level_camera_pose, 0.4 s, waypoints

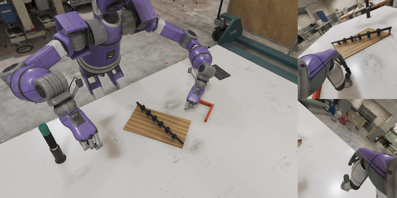R -187 574 389, 0 100 0, 74 0 -68, 21, tips 17 22 106, 17 71 108, 7 44 74, -10 41 66. L 214 816 790, -17 98 6, 39 1 92, 9, tips 17 -30 106, 18 -63 107, 6 -45 63, -10 -43 56. Base. Camera 1596, 0 69 72, 100 -1 0
R453644347500600500574500432021t500500500i500500500m500500500r500500500 L553704448483598506539501592009t500500500i500500500m500500500r500500500 B500500500

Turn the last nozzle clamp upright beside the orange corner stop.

Rt500500501i500499500m500500499 L548704451458589517539500592000t499496498i500504498m500500501
